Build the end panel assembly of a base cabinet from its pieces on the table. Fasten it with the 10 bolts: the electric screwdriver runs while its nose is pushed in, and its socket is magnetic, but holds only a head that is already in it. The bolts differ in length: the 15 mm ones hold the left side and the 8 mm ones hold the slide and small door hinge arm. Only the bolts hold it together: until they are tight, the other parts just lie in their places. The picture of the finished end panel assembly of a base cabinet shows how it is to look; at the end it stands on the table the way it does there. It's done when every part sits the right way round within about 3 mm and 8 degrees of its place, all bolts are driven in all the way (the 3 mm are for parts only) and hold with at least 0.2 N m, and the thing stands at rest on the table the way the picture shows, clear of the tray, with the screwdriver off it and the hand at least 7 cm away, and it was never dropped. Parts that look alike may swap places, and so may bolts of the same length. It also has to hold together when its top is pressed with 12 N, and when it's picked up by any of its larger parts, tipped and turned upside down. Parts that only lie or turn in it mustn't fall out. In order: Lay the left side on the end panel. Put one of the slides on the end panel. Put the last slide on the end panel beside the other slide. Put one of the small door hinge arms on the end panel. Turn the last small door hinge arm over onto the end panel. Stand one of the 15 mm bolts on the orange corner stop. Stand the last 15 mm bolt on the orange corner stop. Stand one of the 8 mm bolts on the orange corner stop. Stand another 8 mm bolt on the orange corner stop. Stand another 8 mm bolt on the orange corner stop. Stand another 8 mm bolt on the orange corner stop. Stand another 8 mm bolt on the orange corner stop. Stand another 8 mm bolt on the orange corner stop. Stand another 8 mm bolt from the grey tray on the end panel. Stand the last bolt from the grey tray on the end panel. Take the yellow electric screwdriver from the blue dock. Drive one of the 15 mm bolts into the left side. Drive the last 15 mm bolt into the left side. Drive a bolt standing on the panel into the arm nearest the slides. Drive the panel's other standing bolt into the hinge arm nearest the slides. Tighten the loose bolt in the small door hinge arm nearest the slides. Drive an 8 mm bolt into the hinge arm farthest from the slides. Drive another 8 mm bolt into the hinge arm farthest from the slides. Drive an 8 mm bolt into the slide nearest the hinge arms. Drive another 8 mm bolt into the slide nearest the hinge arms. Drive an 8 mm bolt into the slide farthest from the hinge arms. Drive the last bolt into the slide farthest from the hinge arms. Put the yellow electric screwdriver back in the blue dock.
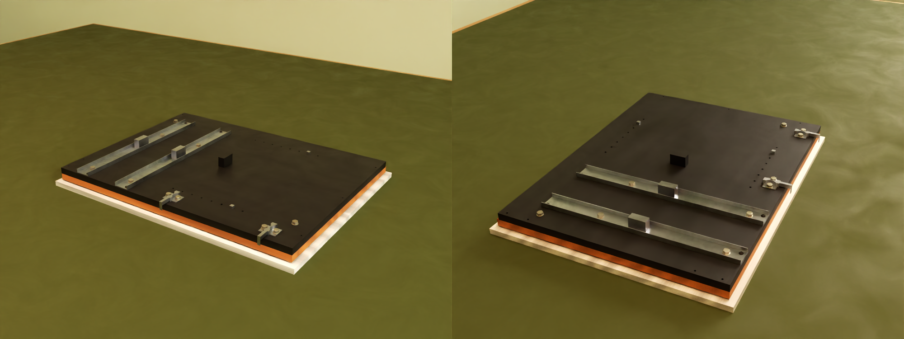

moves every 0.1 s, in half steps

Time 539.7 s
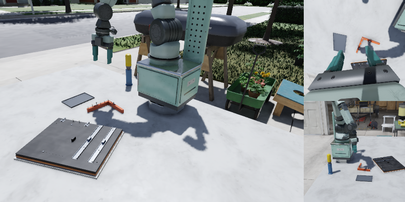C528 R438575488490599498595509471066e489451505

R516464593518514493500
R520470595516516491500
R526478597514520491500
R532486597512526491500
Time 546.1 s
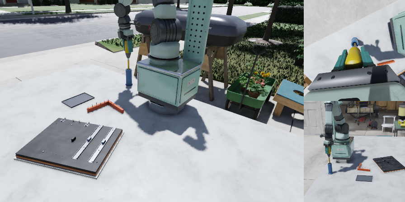C528 R466573543511599508561499421040e499451513

R490436496
R477442483
R461448468
R444458453
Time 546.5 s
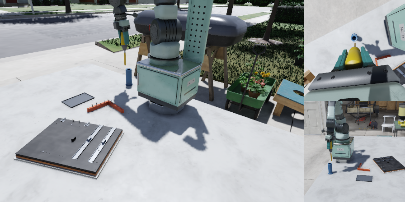C528 R460561538512599508561499421040e503447503

R433468441
R427480429
R431490423e478504503
R438502415
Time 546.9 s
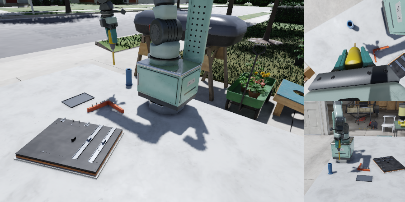C528 R445558523512599508561499421040e499447500

R446512412
R452524410
R458530412
R462536410
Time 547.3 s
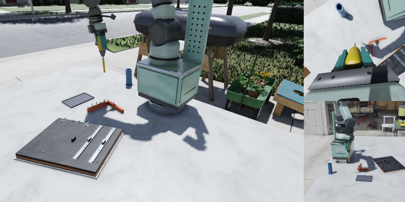C528 R435564504512599509561499421040e490450501

R468538409
R474540407
R482542409e442524491
R488546407
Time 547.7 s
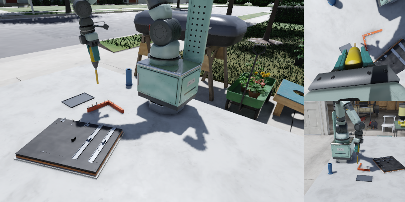C528 R430573483512599509561500421040e477455500

R492546408
R496540418
R499534428
R502524452
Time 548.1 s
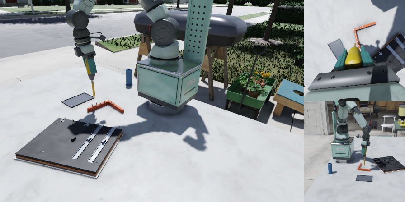C528 R429582466512599509561500421040e465460493

R503516470
R503506488
R500500496
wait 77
R502500500
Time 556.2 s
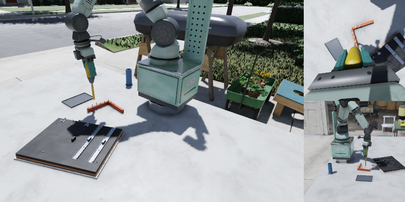C528 R430584464512599508561500421040e463462491

R506510502
R512520505
R512520505
R508510502
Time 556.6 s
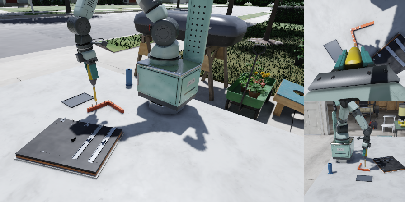C528 R431587465512599508561499421040e461463491

hold
hold
hold
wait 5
Re502498492
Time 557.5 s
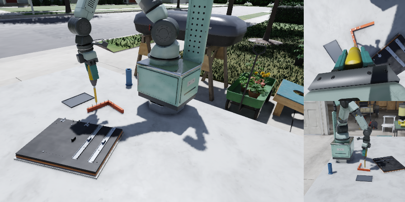C528 R432588465512599508561500421040e461463491

R502498502498500502500
R502498504
R502498504498500502500
hold
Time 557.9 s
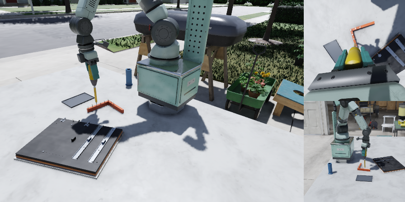C528 R432587465510599507561499421040e462462490

hold
hold
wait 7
Re503498488
R500498498
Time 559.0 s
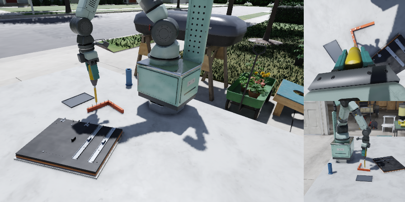C528 R432588465510599507561499421040e462462489

hold
hold
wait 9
R500500500
hold
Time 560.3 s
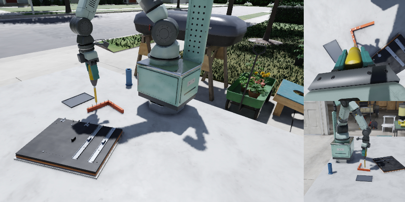C528 R432588465510599507561499421040e462461489

hold
R500500500
hold
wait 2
R500500500
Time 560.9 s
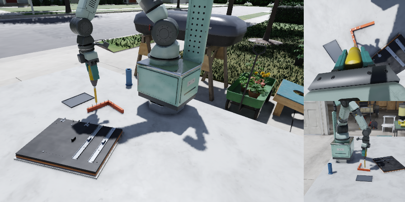C528 R432588465510599507561499421040e462462489

hold
R500500500
hold
R500500500
hold
R500498500
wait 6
R500496500
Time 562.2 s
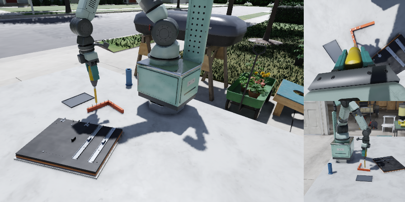C528 R432588465510599507561499421040e462462489

R500494500
hold
hold
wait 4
R498496500500492500500e500498490
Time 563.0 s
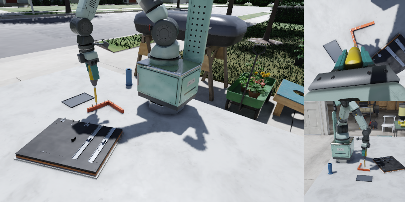C528 R432588465510599507561499421040e462462489

R498496498502478498500
R498496498504474498500
R498498498502484500500
hold
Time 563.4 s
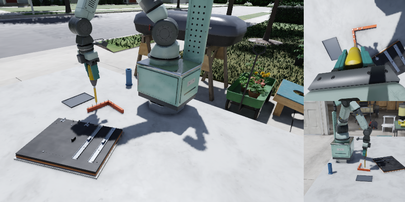C528 R432588465510599510572500430040e462461487

hold
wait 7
R502498500
R504498500500500502500e509494488
R504498500500500504500
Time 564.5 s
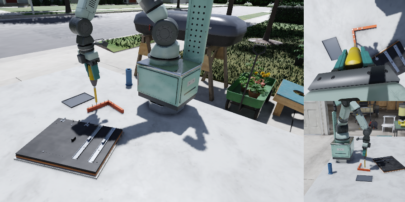C528 R432588465509599510572500431040e463461486

hold
hold
R500498500
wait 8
R500500500
hold
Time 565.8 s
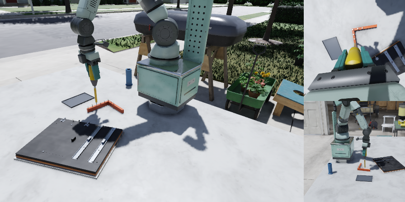C528 R433588465508599510572501431040e463460485

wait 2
R500500500
hold
R500500500
hold
